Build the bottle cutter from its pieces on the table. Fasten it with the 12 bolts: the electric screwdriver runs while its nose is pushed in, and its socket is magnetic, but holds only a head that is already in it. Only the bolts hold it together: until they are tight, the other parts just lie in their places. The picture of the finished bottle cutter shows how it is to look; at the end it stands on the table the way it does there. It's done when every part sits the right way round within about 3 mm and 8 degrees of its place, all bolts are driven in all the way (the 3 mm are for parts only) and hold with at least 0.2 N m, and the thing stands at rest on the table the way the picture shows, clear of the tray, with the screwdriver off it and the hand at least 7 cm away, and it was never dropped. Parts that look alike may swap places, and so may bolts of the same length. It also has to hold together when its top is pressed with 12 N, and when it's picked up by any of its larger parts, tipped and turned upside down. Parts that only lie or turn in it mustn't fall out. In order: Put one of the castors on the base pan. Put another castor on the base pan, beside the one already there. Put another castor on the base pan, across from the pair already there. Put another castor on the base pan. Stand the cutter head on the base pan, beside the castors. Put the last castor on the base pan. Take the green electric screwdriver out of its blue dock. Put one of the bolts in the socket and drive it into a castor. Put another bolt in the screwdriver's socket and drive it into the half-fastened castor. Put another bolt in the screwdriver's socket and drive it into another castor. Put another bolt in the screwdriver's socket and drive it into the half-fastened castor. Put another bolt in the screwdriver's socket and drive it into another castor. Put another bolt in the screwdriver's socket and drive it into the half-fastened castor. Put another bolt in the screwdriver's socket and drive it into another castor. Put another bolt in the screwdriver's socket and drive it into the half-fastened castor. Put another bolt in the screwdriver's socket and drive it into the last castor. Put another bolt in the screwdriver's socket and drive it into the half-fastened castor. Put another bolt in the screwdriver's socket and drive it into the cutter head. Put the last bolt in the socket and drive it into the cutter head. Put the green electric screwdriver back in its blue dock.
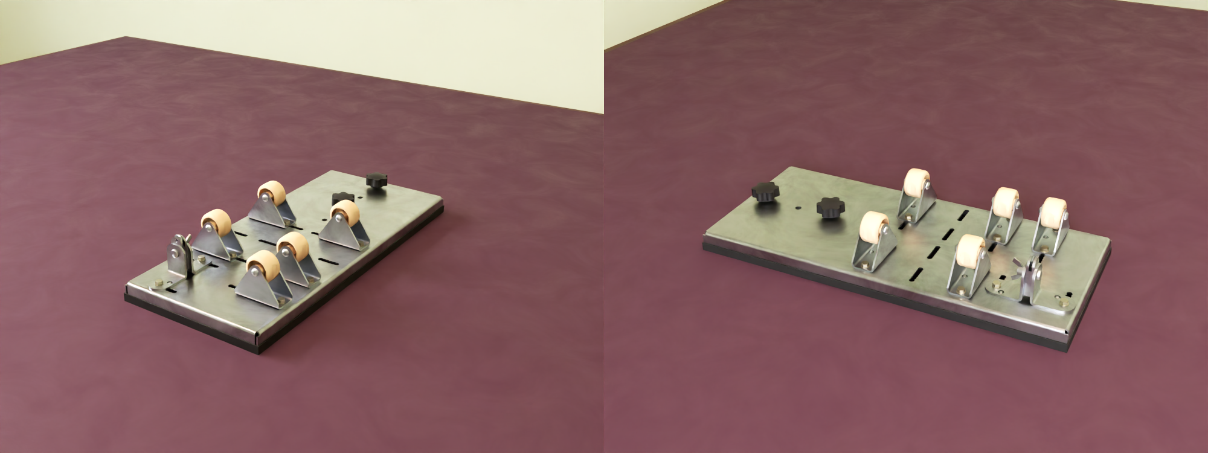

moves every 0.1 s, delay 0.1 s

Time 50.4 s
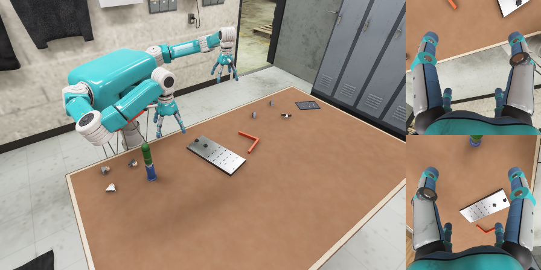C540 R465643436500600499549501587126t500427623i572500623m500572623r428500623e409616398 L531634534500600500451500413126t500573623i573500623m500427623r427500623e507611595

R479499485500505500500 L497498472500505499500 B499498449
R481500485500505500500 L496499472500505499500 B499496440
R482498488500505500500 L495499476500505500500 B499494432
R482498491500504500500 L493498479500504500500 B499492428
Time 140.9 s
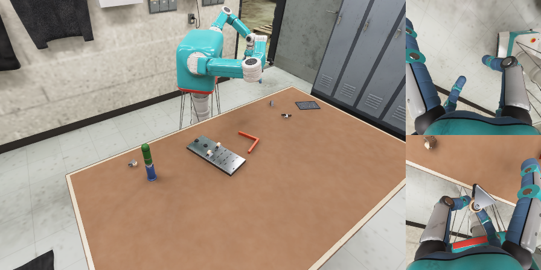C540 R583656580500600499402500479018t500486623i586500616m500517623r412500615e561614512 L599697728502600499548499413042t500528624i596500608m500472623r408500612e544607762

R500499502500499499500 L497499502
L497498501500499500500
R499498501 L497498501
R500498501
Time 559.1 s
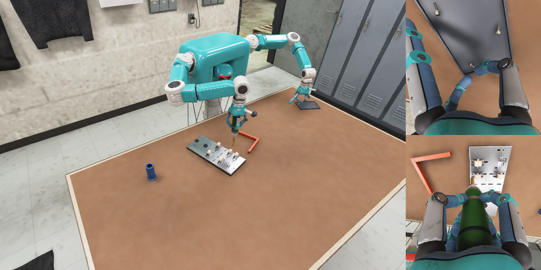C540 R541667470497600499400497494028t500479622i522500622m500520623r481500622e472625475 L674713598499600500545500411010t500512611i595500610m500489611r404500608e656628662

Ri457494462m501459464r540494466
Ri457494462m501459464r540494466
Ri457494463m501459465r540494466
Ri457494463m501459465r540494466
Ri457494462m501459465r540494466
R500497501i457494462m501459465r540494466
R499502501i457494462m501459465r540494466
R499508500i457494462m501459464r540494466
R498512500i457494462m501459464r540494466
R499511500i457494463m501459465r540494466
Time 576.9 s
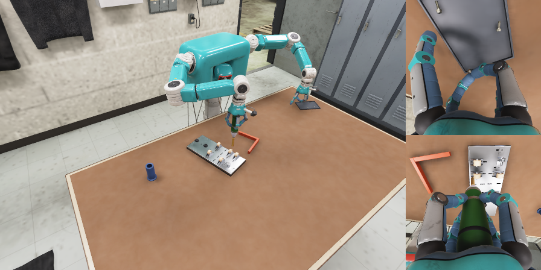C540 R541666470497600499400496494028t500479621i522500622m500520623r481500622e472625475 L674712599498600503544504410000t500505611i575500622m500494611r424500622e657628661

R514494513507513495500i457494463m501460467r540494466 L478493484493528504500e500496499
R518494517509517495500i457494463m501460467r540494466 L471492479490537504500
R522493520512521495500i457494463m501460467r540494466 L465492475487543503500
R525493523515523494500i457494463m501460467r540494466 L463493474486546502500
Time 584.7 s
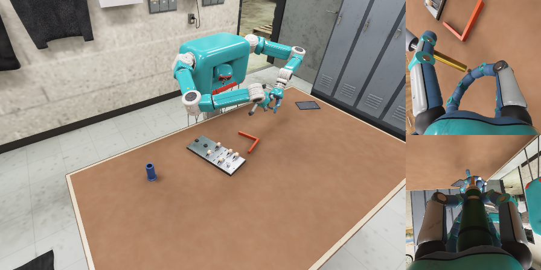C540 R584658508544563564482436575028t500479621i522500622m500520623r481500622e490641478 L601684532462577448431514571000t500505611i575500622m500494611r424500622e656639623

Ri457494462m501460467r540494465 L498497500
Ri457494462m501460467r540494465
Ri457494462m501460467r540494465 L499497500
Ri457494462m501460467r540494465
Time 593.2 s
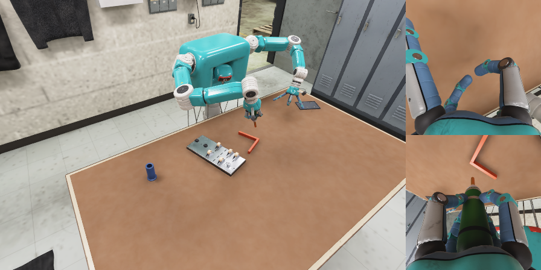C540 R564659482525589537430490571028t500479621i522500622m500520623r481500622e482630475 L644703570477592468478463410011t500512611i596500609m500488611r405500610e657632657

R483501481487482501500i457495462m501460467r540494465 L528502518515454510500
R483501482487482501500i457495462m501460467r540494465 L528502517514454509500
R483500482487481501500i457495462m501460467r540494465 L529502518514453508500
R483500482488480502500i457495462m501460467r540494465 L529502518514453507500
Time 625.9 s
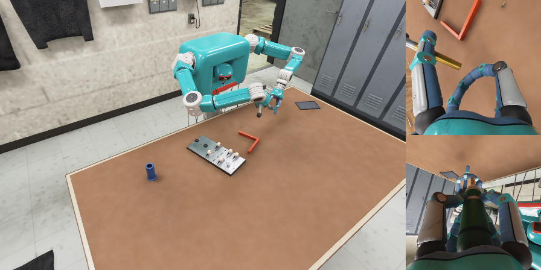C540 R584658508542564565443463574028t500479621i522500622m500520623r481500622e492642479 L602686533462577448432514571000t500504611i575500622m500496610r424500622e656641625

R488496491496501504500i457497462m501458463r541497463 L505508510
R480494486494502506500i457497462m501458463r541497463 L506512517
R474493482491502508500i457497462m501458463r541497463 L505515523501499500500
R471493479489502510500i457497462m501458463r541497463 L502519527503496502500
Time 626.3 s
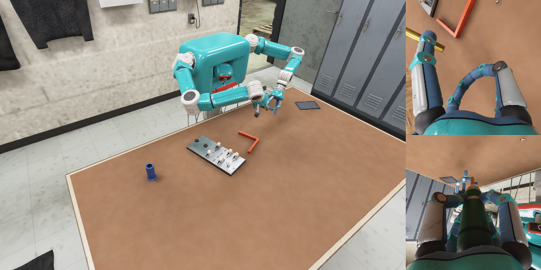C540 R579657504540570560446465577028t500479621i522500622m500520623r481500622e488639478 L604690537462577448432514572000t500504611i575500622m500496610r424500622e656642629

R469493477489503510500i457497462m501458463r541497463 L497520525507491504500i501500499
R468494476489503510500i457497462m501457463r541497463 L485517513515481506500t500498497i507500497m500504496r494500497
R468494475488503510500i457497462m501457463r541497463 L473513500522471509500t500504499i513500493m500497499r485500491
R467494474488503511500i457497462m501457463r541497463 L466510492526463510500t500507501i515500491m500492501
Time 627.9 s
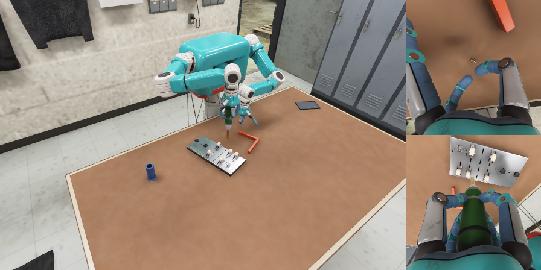C540 R532652467501600501473499596028t500479622i522500622m500520623r481500622e462615476 L562712534499600500459500409010t500512611i596500608m500489611r405500609e616664583

R497496499499500501500i457497462m501458462r541497462 L499502501
Ri457497462m501458462r541497462 L499500501
Ri457497462m501458462r541497462
Ri457497462m501458462r541497462
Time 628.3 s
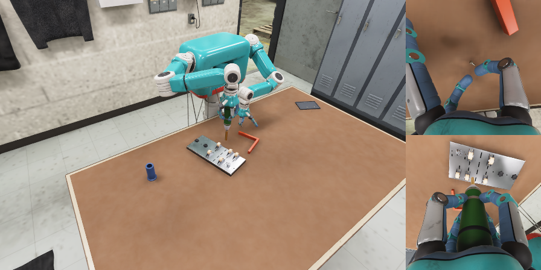C540 R531651466499600500473500596028t500479622i522500622m500520623r481500622e462615476 L562714533500600500461500408010t500512611i596500608m500489611r405500610e615665583

Ri457497462m501458462r541497462 L500498501
Ri457497462m501458462r541497462
Ri457497462m501458462r541497462
Ri457497462m501457462r541497462
Ri457497462m501457462r541497462
Ri457497462m501458462r541497462
Ri457497462m501458462r541497462
Ri457497462m501457462r541497462
Ri457497462m501457462r541497462
Ri457497462m501457462r541497462
Ri457497462m501457462r541497462
Ri457497462m501457462r541497462
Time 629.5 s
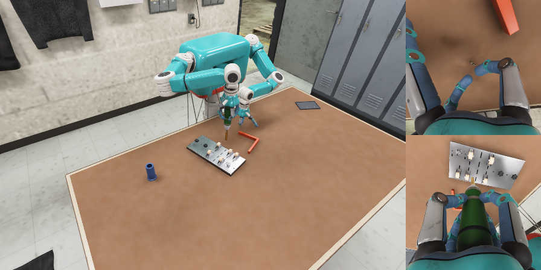C540 R531651466499600500473500596028t500479622i522500622m500520623r481500622e462615476 L562714534500600500460500408010t500512611i596500608m500489611r405500610e616665583

Ri457497462m501457462r541497462
Ri457497462m501457462r541497462
Ri457497462m501457462r541497462
Ri457497462m501457462r541497462
Ri457497462m501457462r541497462
Ri457497462m501457462r541497462
Ri457497462m501457462r541497462
Ri457497462m501457462r541497462
Ri457497462m501457462r541497462
Ri457497462m501457462r541497462
Ri457497462m501457462r541497462
Ri457497462m501457462r541497462
Ri457497462m501457462r541497462
Ri457497462m501457462r541497462
Ri457497462m501457462r541497462
Ri457497462m501457462r541497462
Ri457497462m501457462r541497462
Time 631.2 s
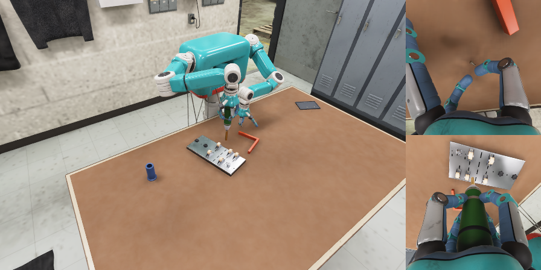C540 R531651466499600500473500596028t500479622i522500622m500520623r481500622e462615476 L562714534500600500460500408010t500512611i596500608m500489611r405500610e616665583

Ri457497462m501457462r541497462
Ri457497462m501457462r541497462
Ri457497462m501457462r541497462
Ri457497462m501457462r541497462
Ri457497462m501457462r541497462
Ri457497462m501457462r541497462 L499502500
Ri457497462m501457462r541497462 L499508499
Ri457497462m501457462r541497462 L499510500500501500500
Ri457497462m501457462r541497462 L500508501
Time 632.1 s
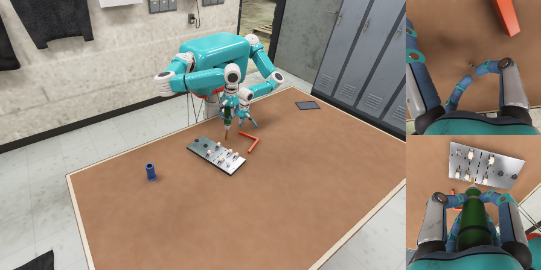C540 R531651466499600500473500596028t500479622i522500622m500520623r481500622e462615476 L562716533499600500460500408010t500512611i596500608m500489611r405500610e615665583

Ri457497462m501457462r541497462 L500506501
Ri457497462m501457462r541497462 L499505500
Ri457497462m501457462r541497462 L499504500
Ri457497462m501457462r541497462 L500502501
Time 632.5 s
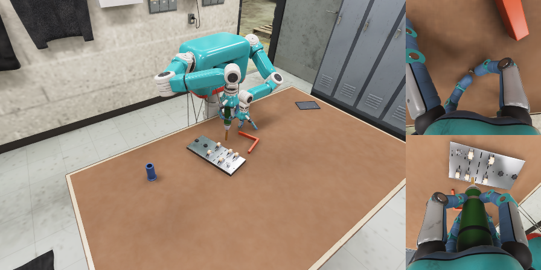C540 R531651466499600500473500596028t500479622i522500622m500520623r481500622e462615476 L562720533499600500460500408010t500512611i596500608m500489611r405500610e615667584

Ri457497462m501457462r541497462 L500501501
Ri457497462m501457462r541497462
Ri457497462m501457462r541497462
Ri457497462m501457462r541497462 Lt500500501
Ri457497462m501457462r541497462
Ri457497462m501457462r541497462 Lt500499501m500501501
Ri457497462m501457462r541497462 Lt500496501m500504501
Ri457497462m501457462r541497462
Ri457497462m501457462r541497462 Lt500495500m500505500
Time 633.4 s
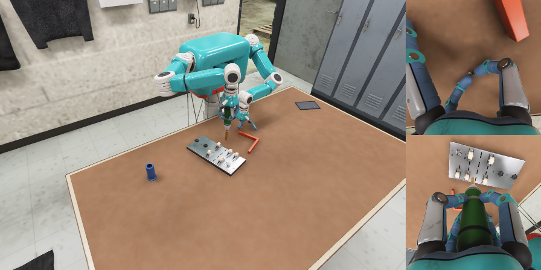C540 R531651466499600500473500596028t500479622i522500622m500520623r481500622e462615476 L562720533499600500460499409008t500511611i596500608m500489611r405500610e614667584

Ri457497462m501457462r541497462 Lt500495500m500505500
Ri457497462m501457462r541497462 Lt500495500m500505500
Ri457497462m501457462r541497462 Lm500504501
Ri457497462m501457462r541497462 Lt500499499i499500501m500503498r499500499
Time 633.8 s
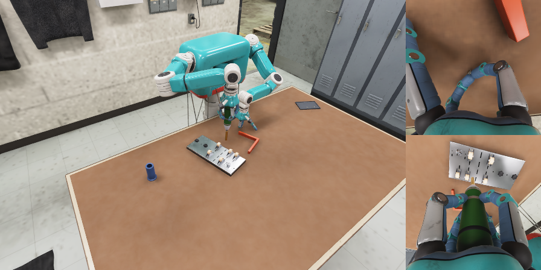C540 R531651466499600500473500596028t500479622i522500622m500520623r481500622e462615476 L562720533499600500460499409000t500505611i596500608m500493611r405500610e614667584

Ri457497462m501457462r541497462 Lt500498497i497500503m500505496r501500501
Ri457497462m501457462r541497462 Li496500504r503500502
Ri457497462m501457462r541497462 Li495500504r503500503
Ri457497462m501457462r541497462 Li495500504r503500503
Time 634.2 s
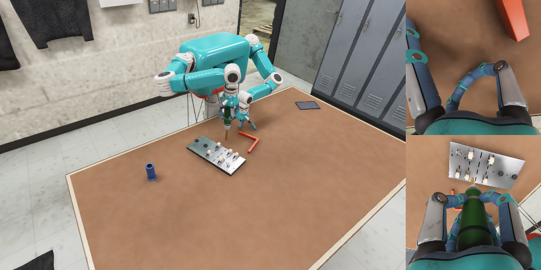C540 R531651466499600500473500596028t500479622i522500622m500520623r481500622e462615476 L562720533499600500460500409000t500505610i594500610m500494610r406500611e614667584

Ri457497462m501457462r541497462 Lt500497498m500506496r505500504
Ri457497462m501457462r541497462 Lt500496497i495500504m500507495
Ri457497462m501457462r541497462 Lt500495497r505500504
Ri457497462m501457462r541497462 L501498501t500495496m500508494r505500504
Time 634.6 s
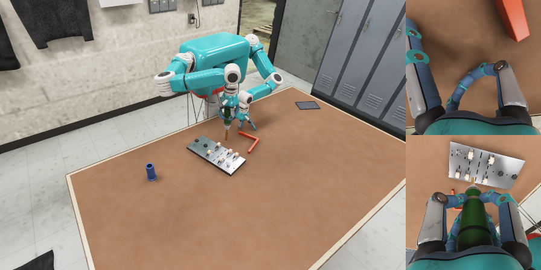C540 R531651466499600500473500596028t500479622i522500622m500520623r481500622e462615476 L562720533499600500460500409000t500505610i593500611m500494610r408500612e614667584

Ri457497462m501457462r541497462 L501495501i495500504r506500504
Ri457497462m501457462r541497462 L501490501t500495496i495500504r506500504
Ri457497462m501457462r541497462 L500486501i495500504
Ri457497462m501457462r541497462 L500485500i494500504r505500503
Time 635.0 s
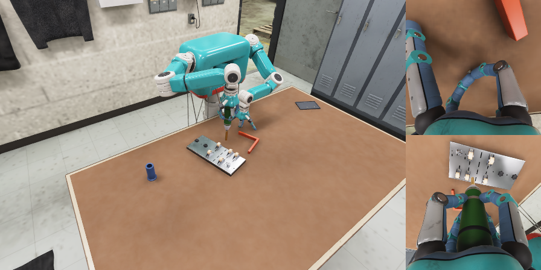C540 R531651466499600500473500596028t500479622i522500622m500520623r481500622e462615476 L562718533499600500460500408000t500505610i590500614m500494610r413500616e615666583

Ri457497462m501457462r541497462 L499486500i496500503r506500503
Ri457497462m501457462r541497462 L499490501m500509494
Ri457497462m501457462r541497462 L499493501i498500501r505500502
Ri457497462m501457462r541497462 Li499500500r505500502
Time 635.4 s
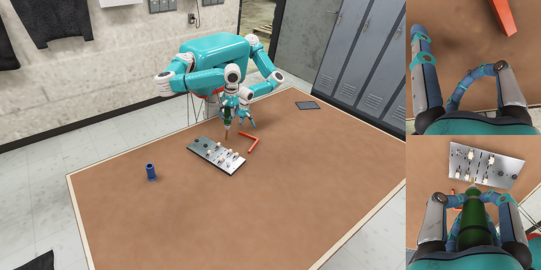C540 R531651466499600500473500596028t500479622i522500622m500520623r481500622e462615476 L562714533500600500460500408000t500505610i585500618m500494610r419500619e616664582

Ri457497462m501457462r541497462 Lr504500502
Ri457497462m501457462r541497462 Li498500501
Ri457497462m501457462r541497462 Li495500502
Ri457497462m501457462r541497462 Li495500503
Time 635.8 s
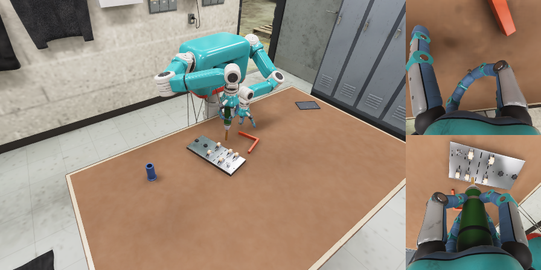C540 R531651466499600500473500596028t500479622i522500622m500520623r481500622e462615476 L562713533500600500460500408000t500505610i583500618m500494611r424500622e616664582

Ri457497462m501457462r541497462 Li496500502
Ri457497462m501457462r541497462 Li496500502
Ri457497462m501457462r541497462 Li498500501
Ri457497462m501457462r541497462 Li498500501
Ri457497462m501457462r541497462 L500498501i498500501
Ri457497462m501457462r541497462
Ri457497462m501457462r541497462 Li499500500
Ri457497462m501457462r541497462
Ri457497462m501457462r541497462
Ri457497462m501457462r541497462
Ri457497462m501457462r541497462
Ri457497462m501457462r541497462 Lm500509493
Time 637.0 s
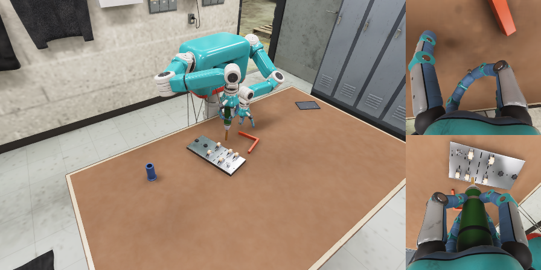C540 R531651466499600500473500596028t500479622i522500622m500520623r481500622e462615476 L562713533500600500460500408000t500505610i575500622m500494611r425500622e616664582

Ri457497462m501457462r541497462
Ri457497462m501457462r541497462
Ri457497462m501457462r541497462
Ri457497462m501457462r541497462
Ri457497462m501457462r541497462
Ri457497462m501457462r541497462
Ri457497462m501457462r541497462
Ri457497462m501457462r541497462
Ri457497462m501457462r541497462
Ri457497462m501457462r541497462
Ri457497462m501457462r541497462
Ri457497462m501457462r541497462
Ri457497462m501457462r541497462
Ri457497462m501457462r541497462
Ri457497462m501457462r541497462
Ri457497462m501457462r541497462
Ri457497462m501457462r541497462
Ri457497462m501457462r541497462
Ri457497462m501457462r541497462
R502497503500500499500i457497462m501457462r541497462 L501497501499502500500
R508498508503500497500i457497462m501457462r541497462 L507496504497510502500
R516499515507500495500i457497462m501457462r541497462 L516494507494519503500
R526500522511500493500i457497462m501457462r541497462 L525492509491529504500
R533501527513500491500i457497462m501457462r541497462 L530490511488536504500
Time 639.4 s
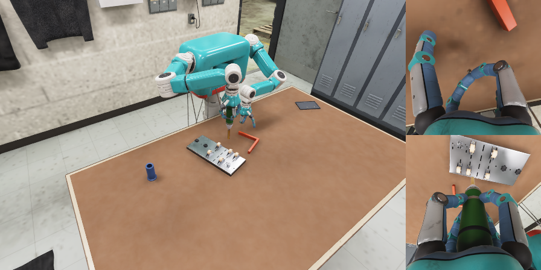C540 R535652469503600505473496596028t500479622i522500622m500520623r481500622e464616476 L566712534497600495447494415000t500505610i575500622m500494611r425500622e621663585

R536501530515500490500i457497462m501457462r541497462 L533489513485541503500
R538501531516500489500i457497462m501457462r541497462 L535489514483543501500
R538502531516500489500i457497462m501457462r541497462 L536489515481543499500e539488548
R538503531515500489500i457497462m501457462r541497462 L535489514480542498500
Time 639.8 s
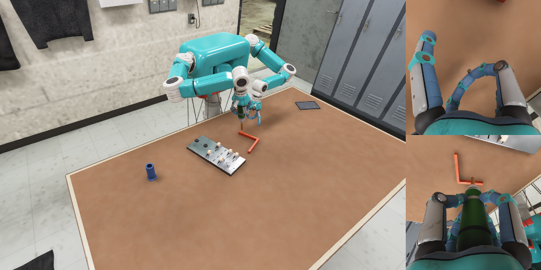C540 R551654481517595527471479593028t500479622i522500622m500520623r481500622e472622475 L579708539485597479410478462000t500505610i575500622m500494611r425500622e640657600

R538503532515500489500i457497462m501457462r541497462 L536489514478542496500
R538503532516500489500i457497462m501457462r541497462 L536489513476541493500
R537503530516501489500i457497462m501457462r541497462 L535490513476538492500
R534503528514501489500i457497462m501457462r541497462 L532491512477534491500
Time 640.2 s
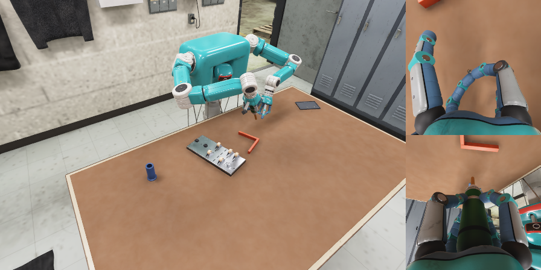C540 R568656495531582548466463586028t500479622i522500622m500520623r481500622e482631476 L595703544472588462406483528000t500505610i575500622m500494611r425500622e653650623

R527503524512500491500i457497462m501457462r541497462 L525492510481527492500
R520501518509500493500i457497462m501457462r541497462 L518494507485520493500t500495497
R513500512506500496500i457497462m501457462r541497462 L512496504490513495500
R508499508504500497500i457497462m501457462r541497462 L507497503494508497500
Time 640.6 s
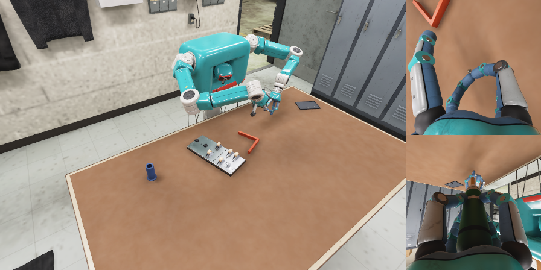C540 R581658506541567561461452579028t500479622i522500622m500520623r481500622e489639478 L606700548464579450425507566000t500505610i575500622m500494611r425500622e657644638

R504498505i457497462m501457462r541497462 L504497503496505498500m500509492
R501498503501500499500i457497462m501457462r541497462 L502498502497503499500t500495496
Ri457497462m501457462r541497462
Ri457497462m501457462r541497462 L500498501
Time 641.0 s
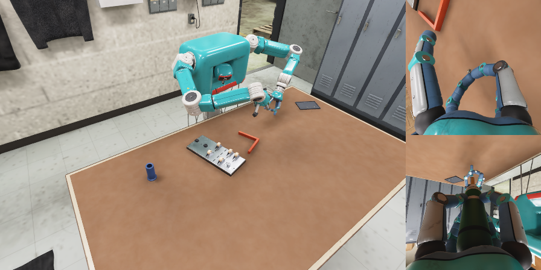C540 R584658508543564564460450577028t500479622i522500622m500520623r481500622e491641479 L608700549462576448431514571000t500505611i575500622m500494611r425500622e657642641

Ri457497462m501457462r541497462
Ri457497462m501457462r541497462
Ri457497462m501457462r541497462
Ri457497462m501457462r541497462
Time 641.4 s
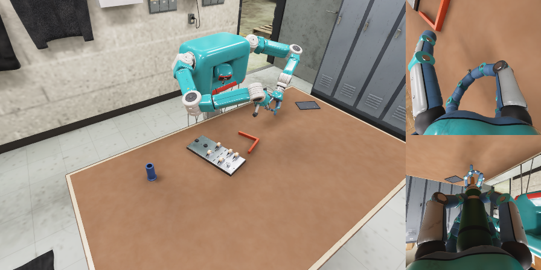C540 R584658508543564564460450577028t500479622i522500622m500520623r481500622e491641479 L609700549462576448431514571000t500505611i575500622m500494611r425500622e657642642

Ri457497462m501457462r541497462
Ri457497462m501457462r541497462
Ri457497462m501457462r541497462
Ri457497462m501457462r541497462
Ri457497462m501457462r541497462
Ri457497462m501457463r541497462
Ri457497462m501457463r541497462
Ri457497462m501457462r541497462
Ri457497462m501457462r541497462
Ri457497462m501457462r541497462
Ri457497462m501457463r541497462
Ri457497462m501457463r541497462
Ri457497462m501457463r541497462
Ri457497462m501457462r541497462
Ri457497462m501457462r541497462
Ri457497462m501457463r541497462 L497494495
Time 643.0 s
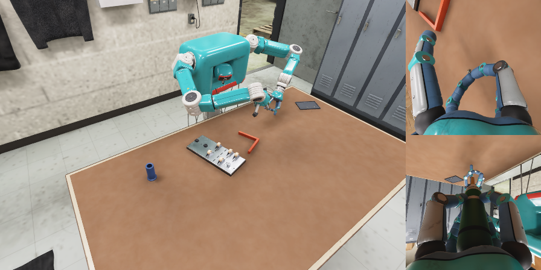C540 R584658508543564564460450577028t500479622i522500622m500520623r481500622e491641479 L609700549462576448431514571000t500505611i575500622m500494611r425500622e657642641

R499497500499499499500i457497462m501457463r541497462 L494488488
R499497500499499498500i457497462m501457463r541497462 L491482482
R499497500499499498500i457497462m501457462r541497462 L489479478
Ri457497462m501457462r541497462 L489478477
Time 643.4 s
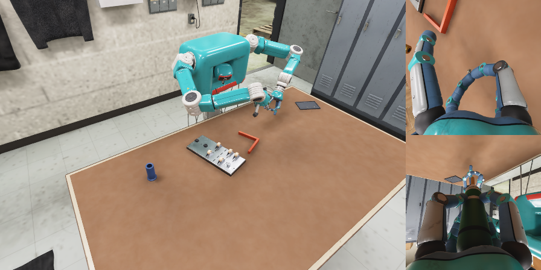C540 R584658508543564564458451577028t500479622i522500622m500520623r481500622e491641479 L606696544462576448431514571000t500505611i575500622m500494611r425500622e657642637

R499497500500499499500i457497462m501457463r541497462 L490480479
Ri457497462m501457463r541497462 L492484483
Ri457497462m501457463r541497462 L494489489
Ri457497463m501457463r541497462 L496492494
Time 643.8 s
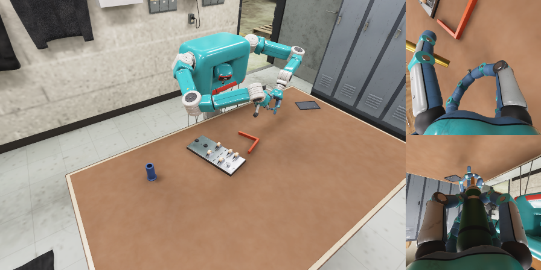C540 R584658508543563564457452576028t500479622i522500622m500520623r481500622e491642479 L603688535462576448431514571000t500505611i575500622m500494611r425500622e656640627

R499498501499500499500i457497463m501457463r541497462 L498495497
Ri457497462m501457463r541497462 L499496499
Ri457497462m501457463r541497462
Ri457497462m501457463r541497462
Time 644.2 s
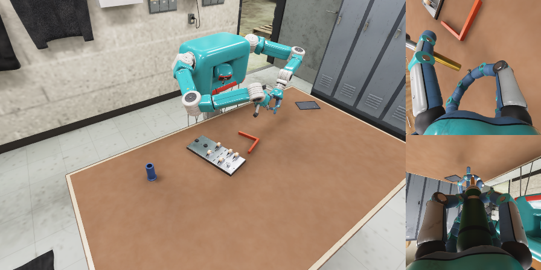C540 R584658508544563564456453577028t500479622i522500622m500520623r481500622e490642479 L602686533462576448431514571000t500505611i575500622m500494611r425500622e656640624

Ri457497463m501457463r541497462
Ri457497463m501457463r541497462
Ri457497462m501457463r541497462
Ri457497462m501457463r541497462
Ri457497462m501457463r541497462
Ri457497463m501457463r541497462
Ri457497463m501457463r541497462
Ri457497462m501457463r541497462
Ri457497462m501457463r541497462
Ri457497462m501457463r541497462
Ri457497463m501457463r541497462
Ri457497463m501457463r541497462
Ri457497463m501457463r541497462
Ri457497462m501457463r541497462 Lt500496497
Ri457497462m501457463r541497462
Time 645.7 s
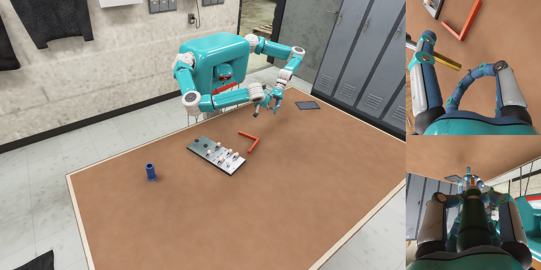C540 R584658508544563564456453577028t500479622i522500622m500520623r481500622e490642479 L602686533462576448431514571000t500505611i575500622m500494611r425500622e656640624

Ri457497463m501457463r541497462
Ri457497463m501457463r541497462
Ri457497463m501457463r541497462
Ri457497462m501457463r541497462
Ri457497462m501457463r541497462
Ri457497463m501457463r541497462
Ri457497463m501457463r541497462
Ri457497463m501457463r541497462
Ri457497462m501457463r541497462
Ri457497462m501457463r541497462
Ri457497463m501457463r541497462 L499497499
Ri457497463m501457463r541497462 L498494498
Ri457497463m501457463r541497462 L497493497
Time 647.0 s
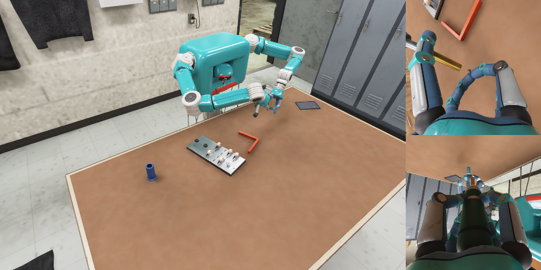C540 R584658508544563564456453577028t500479622i522500622m500520623r481500622e490642479 L602686533462576448431514571000t500505611i575500622m500494611r425500622e656640624

Ri457497462m501457463r541497462 L497494498
Ri457497462m501457463r541497462 L498495499
Ri457497463m501457463r541497462
Ri457497463m501457463r541497462 L499497500
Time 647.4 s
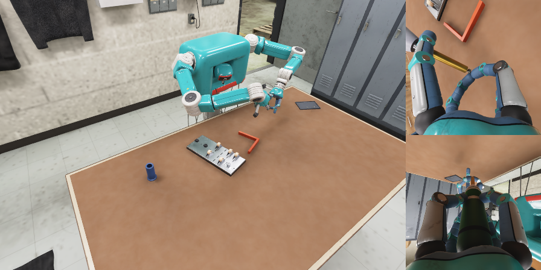C540 R584658508544563564456453577028t500479622i522500622m500520623r481500622e490642479 L601684531462576448431514571000t500505611i575500622m500494611r425500622e656639623

Ri457497463m501457463r541497462 L499498499
Ri457497462m501457463r541497462 L499498499
Ri457497463m501457463r541497462
Ri457497463m501457463r541497462 L500498500
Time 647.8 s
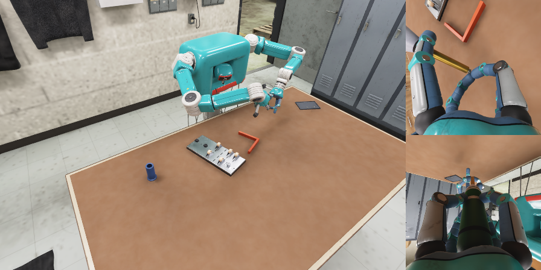C540 R584658508544563564457453577028t500479622i522500622m500520623r481500622e490642479 L601684531462576448431514571000t500505611i575500622m500494611r425500622e656639622

Ri457497463m501457463r541497462
Ri457497463m501457463r541497462 L500497500
Ri457497462m501457463r541497462
Ri457497462m501457463r541497462
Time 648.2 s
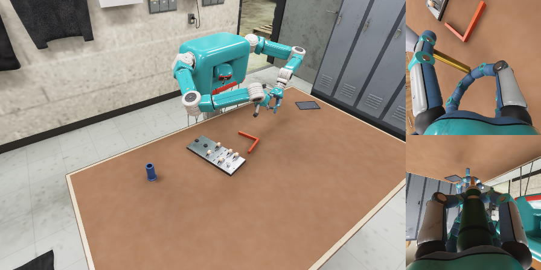C540 R584658508544563564456453577028t500479622i522500622m500520623r481500622e490642479 L601683531462576448431514571000t500505611i575500622m500494611r425500622e656639622

Ri457497463m501457463r541497463
Ri457497463m501457463r541497463
Ri457497463m501457463r541497463
Ri457497462m501457463r541497462
Ri457497462m501457463r541497462
Ri457497463m501457463r541497463
Ri457497463m501457463r541497463
Ri457497463m501457463r541497463
Ri457497463m501457463r541497463
Ri457497462m501457463r541497462
Ri457497462m501457463r541497462
Ri457497463m501457463r541497463
Ri457497463m501457463r541497463
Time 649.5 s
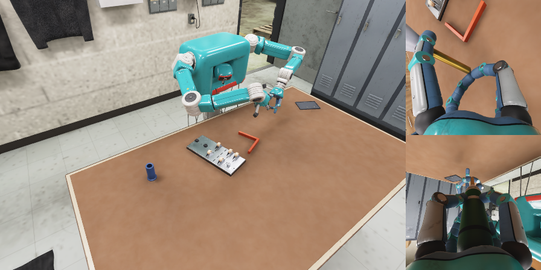C540 R584658508544563564456453577028t500479622i522500622m500520623r481500622e490642479 L601683531462576448431514571000t500505611i575500622m500494611r425500622e656639622

Ri457497463m501457463r541497463
Ri457497463m501457463r541497463
Ri457497463m501457463r541497463
Ri457497463m501457463r541497463
Ri457497463m501457463r541497463
Ri457497463m501457463r541497463
Ri457497463m501457463r541497463
Ri457497463m501457463r541497463
Ri457497463m501457463r541497463
Ri457497463m501457463r541497463
Ri457497463m501457463r541497463
Ri457497463m501457463r541497463
Ri457497463m501457463r541497463
Ri457497463m501457463r541497463
Ri457497463m501457463r541497463 Lm500510491
Ri457497463m501457463r541497463
Ri457497463m501457463r541497463
Ri457497463m501457463r541497463
Ri457497463m501457463r541497463
Ri457497463m501457463r541497463
Ri457497463m501457463r541497463
Ri457497463m501457463r541497463
Ri457497463m501457463r541497463
Ri457497463m501457463r541497463
Ri457497463m501457463r541497463
Ri457497463m501457463r541497463
Ri457497463m501457463r541497463
Ri457497463m501457463r541497463
Ri457497462m501457463r541497463
